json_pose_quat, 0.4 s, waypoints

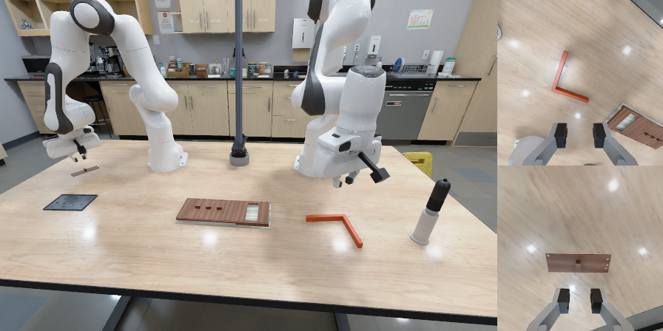R 145 -730 72, 0 0 -100, 82 -58 0, 24. L 490 350 200, 0 0 -100, 50 -87 0, 30. Camera 1050 144 532, -88 -8 -46, -9 100 -1
{"right": {"position": [0.145, -0.730, 0.072], "rotation": [0.002, -0.888, -0.460, -0.002], "gripper": 0.024}, "left": {"position": [0.490, 0.350, 0.200], "rotation": [0.002, 0.966, 0.259, 0.000], "gripper": 0.030}}

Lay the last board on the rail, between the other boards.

{"right": {"position": [0.143, -0.729, 0.056], "rotation": [-0.001, -0.889, -0.458, 0.000]}}
